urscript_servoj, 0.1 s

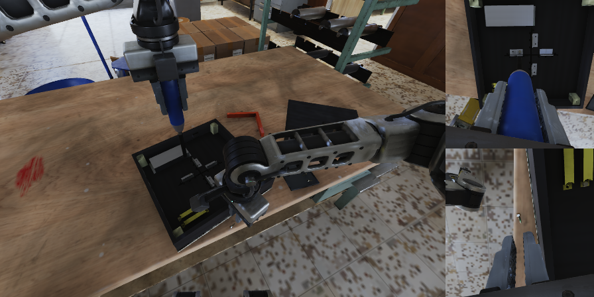R joints 74 24 -98 119 -110 85 -30, 300 -37 826, 0 0 -100, 79 61 0, 11. L joints 100 29 -85 95 -80 99 -93, 445 96 1036, 0 0 -100, 34 -94 0, 31. Torso joints 395. Base. Head -1 48. Camera 119 -1 1266, 67 -1 -75, -1 -100 0
servoj([1.2888, 0.4137, -1.7105, 2.0807, -1.9204, 1.4819, -0.5218]) # right
rq_move(230) # right
servoj([1.7467, 0.5063, -1.4868, 1.6510, -1.3988, 1.7261, -1.6281]) # left
rq_move(182) # left
set_torso([0.395])
set_base([0.000, 0.000, 0.0000])
set_head([-0.0141, 0.8417])

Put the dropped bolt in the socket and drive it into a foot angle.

servoj([1.2658, 0.4089, -1.7324, 2.0630, -1.9516, 1.4612, -0.5340]) # right
servoj([1.7485, 0.5061, -1.4860, 1.6522, -1.3985, 1.7274, -1.6262]) # left
rq_move(254) # left
set_base([0.000, 0.000, 0.0003])
